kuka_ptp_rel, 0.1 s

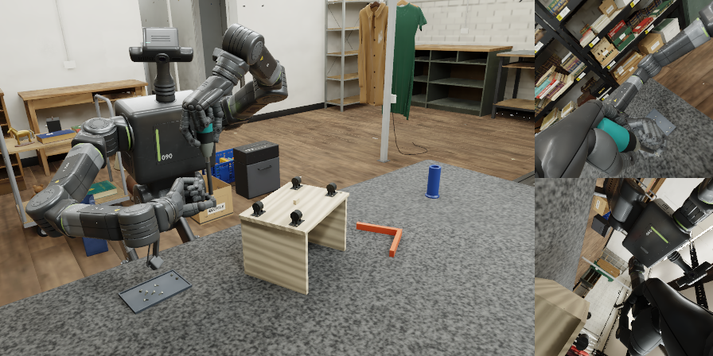R joints 77 37 -60 69 -24 93 11, 521 -88 215, 16 99 -6, -99 16 1, 0, tips 17 39 106, 19 52 108, 7 44 66, -10 42 59, -21 41 53. L joints 123 -1 -80 45 126 -86 -41, 521 -105 363, 0 0 -100, 11 99 0, 29, tips 13 -21 124, 23 -64 126, 6 -65 125, -10 -43 56, -22 -42 51. Torso joints 186. Base. Camera 1336 -492 600, -77 53 -35, 57 82 -4

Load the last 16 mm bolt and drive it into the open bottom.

R: SET_thumb({thumb_x 0.0, thumb_y 5.0, thumb_z -3.0})
R: SET_index({index_x 1.0, index_y -4.0, index_z -3.0})
L: PTP_REL {A1 -0.13, A2 0.63, A3 0.02, A4 1.17, A5 -0.05, A6 0.32, A7 0.43}
L: GRIP(14.1)
